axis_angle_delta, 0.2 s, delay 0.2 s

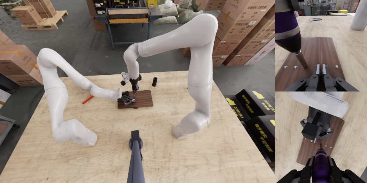R 384 -15 173, 0 -1 -100, 94 34 0, 33. L 341 10 43, 0 -83 -56, -100 0 -1, 6. Camera -89 -5 814, 56 -4 -83, -7 -100 0

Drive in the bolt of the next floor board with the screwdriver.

right position: 0.0 0.0 -0.4; rotation: 0.99 0.12 -0.03 0.1; gripper: 2.3
left position: -0.1 0.0 -0.5; rotation: 0.87 0.50 0.03 0.6; gripper: 0.8
